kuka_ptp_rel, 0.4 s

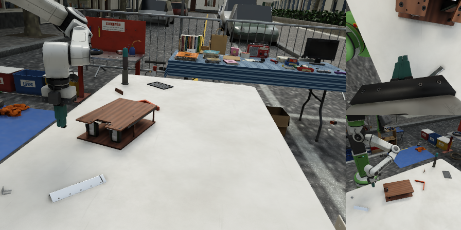R joints -64 67 119 123 -55 -81 18, 595 -24 875, 0 0 -100, 100 6 0, 0. Torso joints 531. Base. Camera 1040 -853 1266, -8 93 -36, 99 12 7

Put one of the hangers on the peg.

PTP_REL {A1 -13.53, A2 -0.50, A3 -2.53, A4 -0.67, A5 -1.56, A6 -1.66, A7 25.25}
GRIP(0.0)
SET_torso({t1 -1.9})
